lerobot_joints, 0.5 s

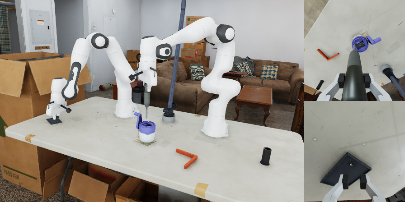R joints -37 26 -1 137 15 9 -158, 452 -691 42, 12 -6 -99, 96 25 10, 20. L joints 11 -7 29 123 4 64 -4, 444 18 350, 0 1 -100, -68 -73 -1, 33. Camera 1617 576 662, -87 -39 -28, -42 91 4
{"right_j1.pos": -37.1, "right_j2.pos": 26.1, "right_j3.pos": -1.3, "right_j4.pos": 137.3, "right_j5.pos": 15.4, "right_j6.pos": 9.2, "right_j7.pos": -158.0, "right_grip.pos": 25, "left_j1.pos": 11.3, "left_j2.pos": -7.3, "left_j3.pos": 29.5, "left_j4.pos": 123.2, "left_j5.pos": 3.6, "left_j6.pos": 63.5, "left_j7.pos": -4.2, "left_grip.pos": 41}

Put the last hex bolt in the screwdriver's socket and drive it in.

{"right_j1.pos": -29.3, "right_j2.pos": 27.8, "right_j3.pos": -8.6, "right_j4.pos": 134.4, "right_j5.pos": 18.2, "right_j6.pos": 15.8, "right_j7.pos": -138.7, "right_grip.pos": 25, "left_j1.pos": 11.3, "left_j2.pos": -7.4, "left_j3.pos": 29.5, "left_j4.pos": 123.1, "left_j5.pos": 3.7, "left_j6.pos": 63.7, "left_j7.pos": -4.2, "left_grip.pos": 25}
